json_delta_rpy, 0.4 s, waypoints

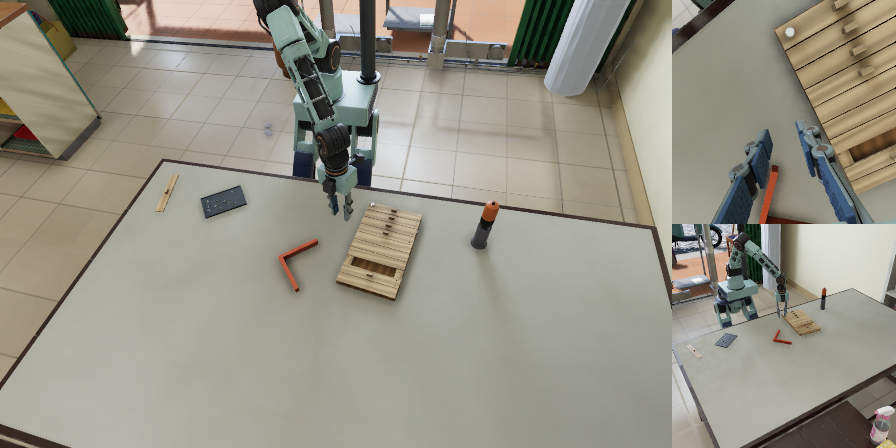R 481 160 93, 1 0 -100, 35 94 1, 34. Base. Camera 1196 396 1025, -57 -20 -80, -24 97 -8

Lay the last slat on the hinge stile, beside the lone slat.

{"arm": {"position": {"x": -5.2, "y": -150.9, "z": -0.7}, "rotation": {"roll": -0.4, "pitch": 0.7, "yaw": -13.5}}, "base": {"forward": 0.0, "left": -0.1, "turn_left": 0.0}}
